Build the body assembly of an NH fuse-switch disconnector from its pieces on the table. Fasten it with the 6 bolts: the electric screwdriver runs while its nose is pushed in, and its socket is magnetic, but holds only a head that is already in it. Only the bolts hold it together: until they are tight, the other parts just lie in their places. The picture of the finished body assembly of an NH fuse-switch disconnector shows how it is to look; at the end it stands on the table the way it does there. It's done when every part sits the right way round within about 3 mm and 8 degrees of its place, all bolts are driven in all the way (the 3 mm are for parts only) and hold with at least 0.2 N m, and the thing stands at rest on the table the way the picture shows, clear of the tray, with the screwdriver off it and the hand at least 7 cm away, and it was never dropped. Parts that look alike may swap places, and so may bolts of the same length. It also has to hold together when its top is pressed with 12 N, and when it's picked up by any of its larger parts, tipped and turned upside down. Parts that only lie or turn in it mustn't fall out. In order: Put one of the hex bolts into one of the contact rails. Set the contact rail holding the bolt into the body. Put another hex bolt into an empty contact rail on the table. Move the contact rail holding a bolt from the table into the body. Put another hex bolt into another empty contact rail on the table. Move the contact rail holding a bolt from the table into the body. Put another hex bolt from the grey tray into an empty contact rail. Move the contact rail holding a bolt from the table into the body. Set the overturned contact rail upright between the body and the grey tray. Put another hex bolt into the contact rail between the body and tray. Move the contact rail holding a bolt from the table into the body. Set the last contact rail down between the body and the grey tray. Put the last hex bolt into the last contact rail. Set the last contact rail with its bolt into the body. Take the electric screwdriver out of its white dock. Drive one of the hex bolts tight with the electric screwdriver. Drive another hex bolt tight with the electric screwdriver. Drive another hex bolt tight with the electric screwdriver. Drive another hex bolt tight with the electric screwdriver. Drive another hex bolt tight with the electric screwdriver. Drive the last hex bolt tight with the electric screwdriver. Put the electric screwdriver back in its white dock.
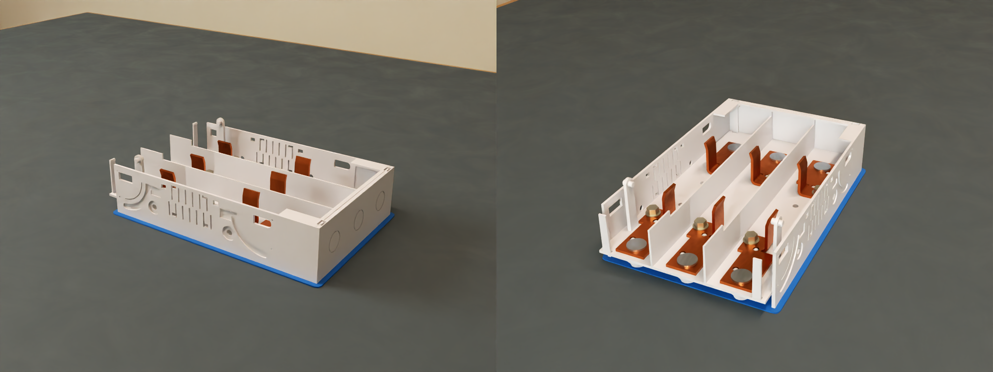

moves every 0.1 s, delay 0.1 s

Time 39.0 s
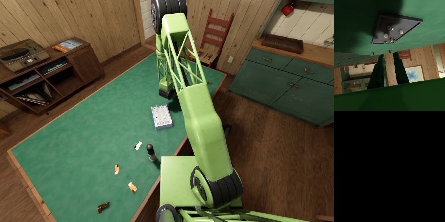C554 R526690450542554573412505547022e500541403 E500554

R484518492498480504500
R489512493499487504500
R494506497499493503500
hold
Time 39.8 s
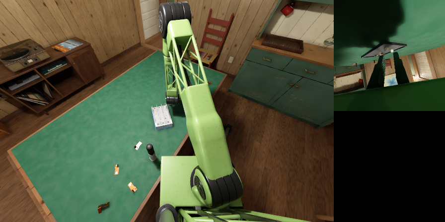C554 R519697446518557580402500522022e505545407 E500554

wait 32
R501500500500500500497
R504503506
R508507515
R508511514
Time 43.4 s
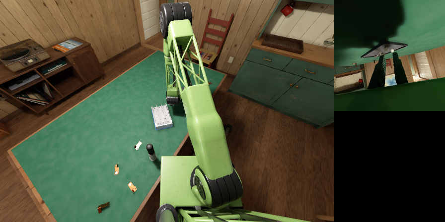C554 R521698449518557580402500522018e507547409 E500554

R504511505
R501509500
R501505500
R501502500
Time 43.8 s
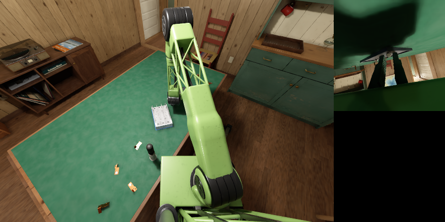C554 R522702451518557580402500522019e509551411 E500554

hold
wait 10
R500501500500500500482
hold
hold
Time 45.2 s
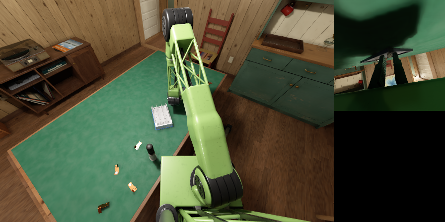C554 R522702451518557580402500522011e509551412 E500554

hold
hold
hold
hold
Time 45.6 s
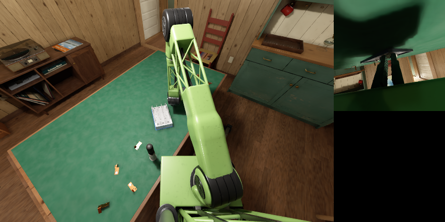C554 R522702451518557580402500522010e509551412 E500554

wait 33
R499496500
R499491500
R502481501500502499500
R506472503501504497500
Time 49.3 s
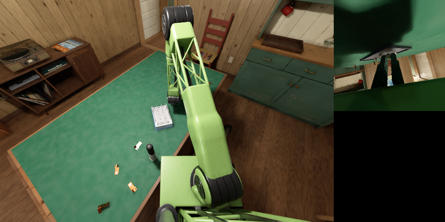C554 R522698451519557580403501523010e509546409 E500554

R511469507502507494500
R518472512503512491500
R524480516503518488500
R529488519503521486500
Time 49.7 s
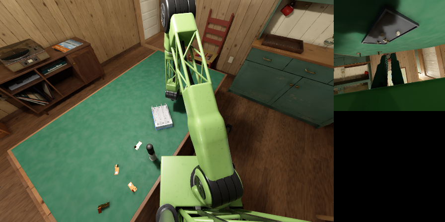C554 R530686456540551577409511540010e507539404 E500554

R530495519501524486500
R529498518499525487500
R527499517497526489500
R527500516496526492500
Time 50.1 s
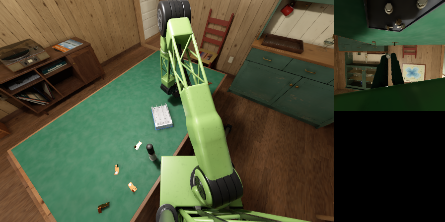C554 R544684465573541555433528569010e504546407 E500554

R526500515495526495500
R525501514494526498500
R525502514493526501500
R524501514492525504500
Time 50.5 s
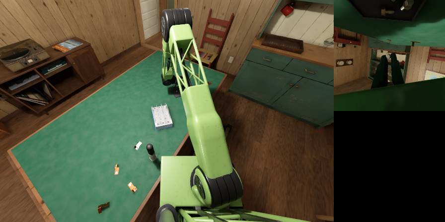C554 R556684471589541518466537586010e510553413 E500554

R522503514493523507500
R520503515493522509500
R520503515494522512500
R519505515495521514500
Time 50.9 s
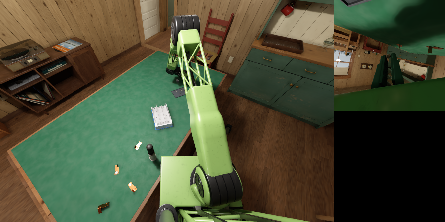C554 R566686478583553481492544589010e523561419 E500554

R518505516496519517500
R517507518498518519500
R517508519500517520500
R515509520501515522500
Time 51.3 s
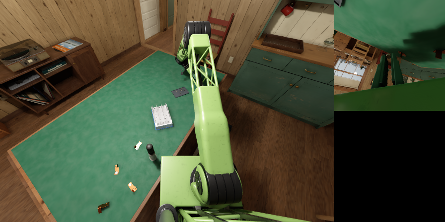C554 R574689485556572459504547588010e540568424 E500554

R514509521503513524500
R514507523506512525500
R514506524508511525500
R514507524510509525500
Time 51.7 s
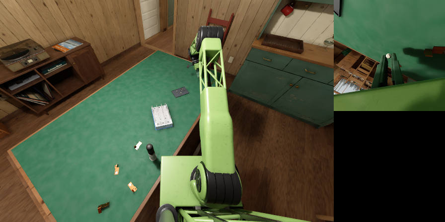C554 R580692495518589458504542591010e559573425 E500554

R514506526513508525500
R514504527516507525500
R514503526517506523500
R513502523516505519500
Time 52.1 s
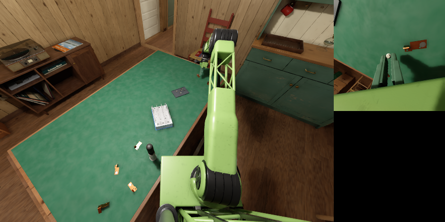C554 R586694507480596478501523597010e578575423 E500554

R509502518513503514500
R506501511509502509500
R503501505505501505500
hold
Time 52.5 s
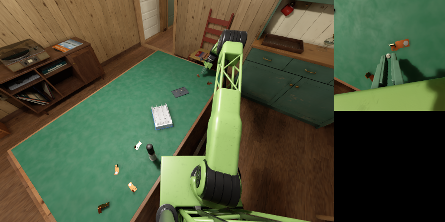C554 R589694513465593493502509600010e586575421 E500554

hold
hold
R500500500
hold
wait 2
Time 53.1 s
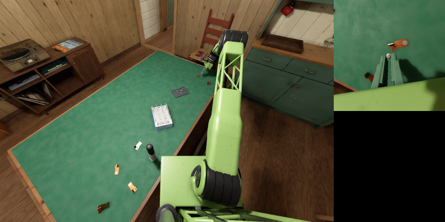C554 R589694513465593493502508600010e586575421 E500554

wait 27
R499505501
R496516504
R495522505
R496520503
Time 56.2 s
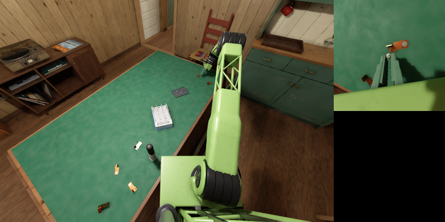C554 R588700514465593492502509600010e585580423 E500554

R498511501
hold
hold
hold
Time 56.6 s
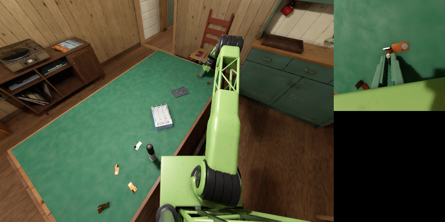C554 R587703514465593493502508600010e585582424 E500554

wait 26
R500501500
R500504500
R499505500
R499504500
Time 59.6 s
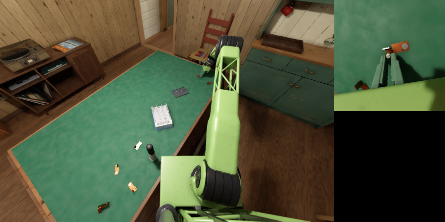C554 R587705514465593493502509600010e585583424 E500554

hold
R499501500
R498501500
R497501500
R498501500
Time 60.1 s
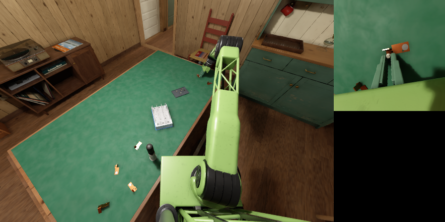C554 R586705514465593493502509600010e585583424 E500554

hold
hold
R501501500
hold
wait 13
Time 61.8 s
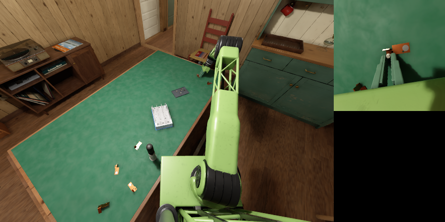C554 R586705514465593493502508600010e585583424 E500554

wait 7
R501501499500500500515
R501501499500500500507
hold
hold
R500499500500500500505
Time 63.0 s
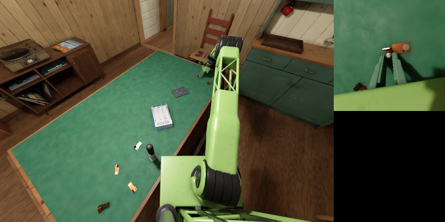C554 R586706514465593493502508600018e585583424 E500554

R500498500
R499498501500501496500
R498500501502502490500
R497500501503502485500
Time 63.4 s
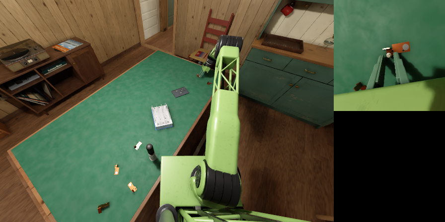C554 R586705514469595493503508600022e582580424 E500554

R497499501503502484500
R497499501503502484500
R498500501503502484500
R498498501503502487500
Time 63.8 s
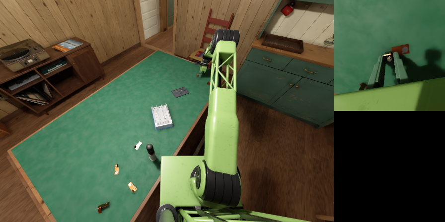C554 R585705515492600499507502600022e572573423 E500554

R499499501
hold
hold
hold
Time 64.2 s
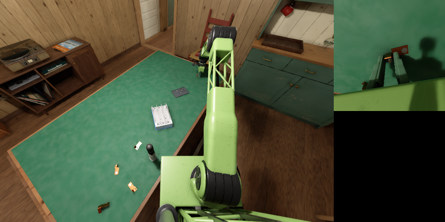C554 R585704515500600501509499600022e570571423 E500554

hold
R500500500
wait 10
R500500500500500500478
hold
hold
hold
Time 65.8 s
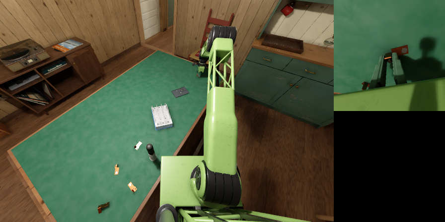C554 R585704515500600501509499600014e570571423 E500554

hold
hold
hold
hold
hold
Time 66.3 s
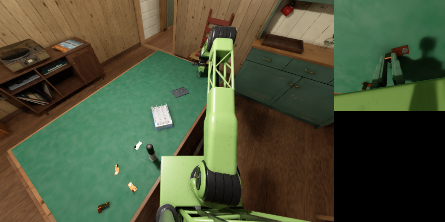C554 R585704515500600501509499600013e570571423 E500554

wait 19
R500497500
R500494500
R500490500
R499486500
R499485500
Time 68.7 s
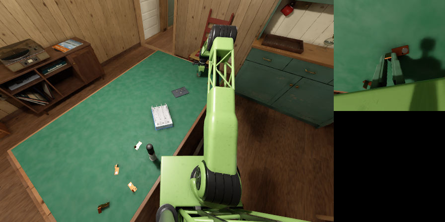C554 R585701515500600501509499600013e570568422 E500554

R499487500
R497484497500499500500
R492475492
R485468484500499500500
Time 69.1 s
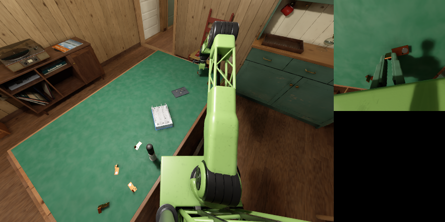C554 R583694514500600501508499600013e568561419 E500554

R479469475499498500500
R473476468499497500500
R469484464500496500500
R468492462499496500500
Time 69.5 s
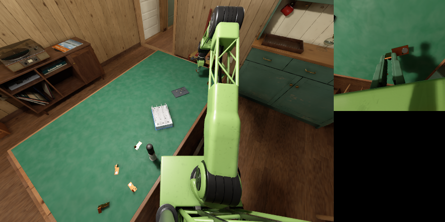C554 R573682502500600501504499600013e561544411 E500554

R469496461499497500500
R469499460499497500500
R468498458499496500500
R468498460500496500500
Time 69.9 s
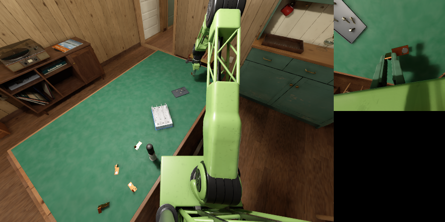C554 R559680485500600501499499600013e552531403 E500554

R469500462500497500500
R468501462499497500500
R467500461499496500500
R467499461500496500500
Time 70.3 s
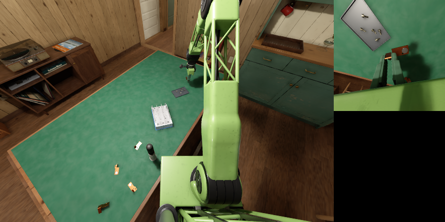C554 R544680467501600501493499600013e543523397 E500554

R468500463500497500500
R468500463499497500500
R468500462499496501500
R472499465500497501500
